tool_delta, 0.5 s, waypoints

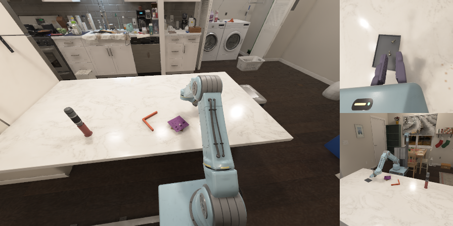R 266 572 675, 79 59 14, 18 0 -98, 19. Base. Camera 1398, 0 70 71, 100 0 0

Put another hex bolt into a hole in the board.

R489493521517506489500
